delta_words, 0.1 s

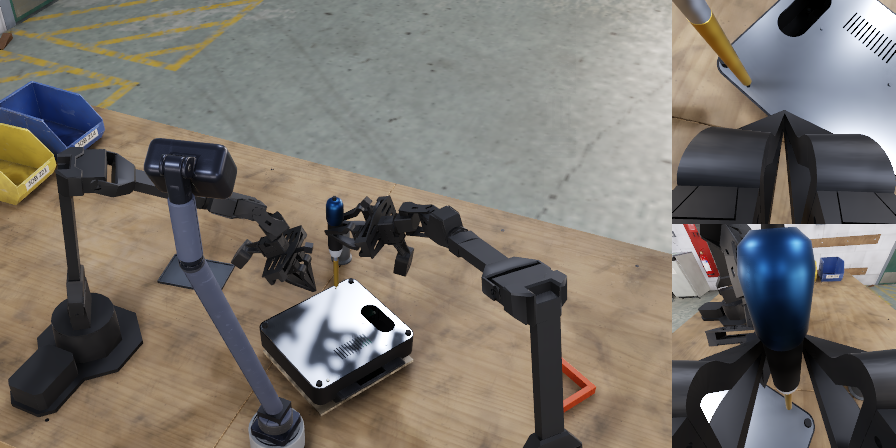R -22 1043 1276, -89 34 32, 34 0 94, 29. L -72 1172 1248, 49 86 -15, -27 -2 -96, 0. Camera 1282, -1 63 78, 100 2 0

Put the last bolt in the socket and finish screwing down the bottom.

R left 1 down 1 tipaway 0 close 5 L right 0
